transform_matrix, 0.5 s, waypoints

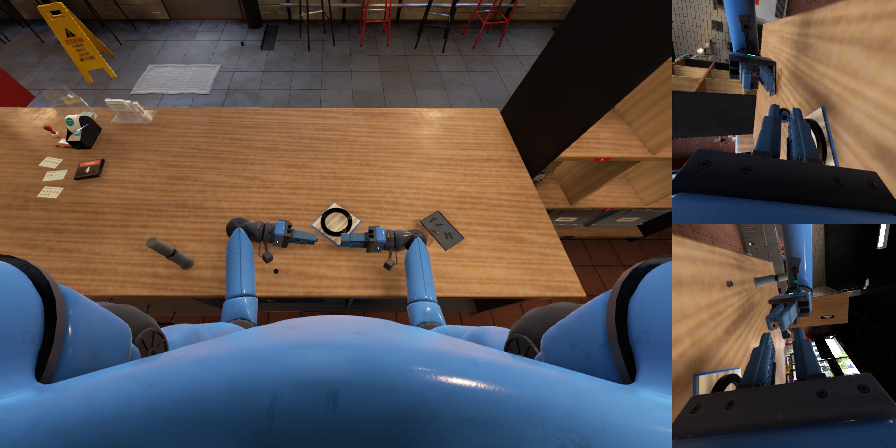R 411 -27 138, 0 100 0, 0 0 100, 25. L 422 79 124, 0 -95 -31, 0 31 -95, 13. Base. Head 0 62. Camera 95 0 846, 47 0 -88, 0 -100 0
right matrix: -1.000 -0.003 0.004 0.411 0.004 0.001 1.000 -0.027 -0.003 1.000 -0.001 0.138; gripper: 0.025
left matrix: -1.000 0.003 -0.001 0.422 0.002 0.310 -0.951 0.079 -0.003 -0.951 -0.310 0.124; gripper: 0.013
base: 0.000 0.000 0.000
head: 0.001 1.083

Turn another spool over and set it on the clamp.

right matrix: -1.000 -0.003 0.004 0.410 0.004 0.001 1.000 -0.026 -0.003 1.000 -0.001 0.139; gripper: 0.026
left matrix: -1.000 0.002 -0.003 0.411 0.003 0.001 -1.000 0.017 -0.002 -1.000 -0.001 0.140; gripper: 0.009
head: 0.002 1.085
